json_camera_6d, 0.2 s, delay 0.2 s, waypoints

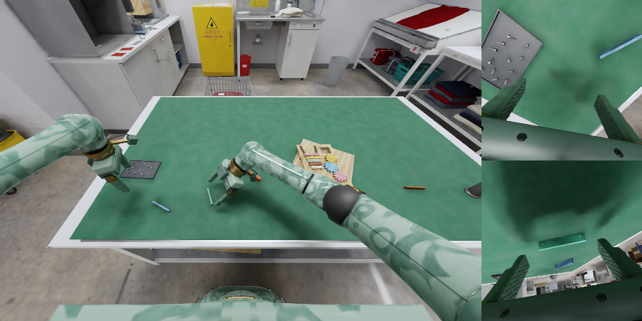R -100 115 611, -66 65 38, 35 71 -60, 97. L -403 56 564, 0 64 77, 36 71 -60, 97. Base. Head 0 50. Camera 579, 0 -65 -76
{"right": {"position": [-0.100, 0.115, 0.611], "rotation": [0.661, 0.266, 0.701, 0.354, 0.713, -0.605], "gripper": 0.097}, "left": {"position": [-0.403, 0.056, 0.564], "rotation": [0.933, -0.273, 0.233, 0.359, 0.715, -0.600], "gripper": 0.097}, "base": [0.000, 0.000, 0.000], "head": [0.001, 0.867]}

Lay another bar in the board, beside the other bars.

{"right": {"position": [-0.112, 0.132, 0.622], "rotation": [0.660, 0.262, 0.704, 0.360, 0.712, -0.603], "gripper": 0.097}, "left": {"position": [-0.404, 0.056, 0.563], "rotation": [0.934, -0.274, 0.229, 0.357, 0.718, -0.598], "gripper": 0.097}, "base": [0.000, 0.001, 0.000], "head": [0.001, 0.867]}
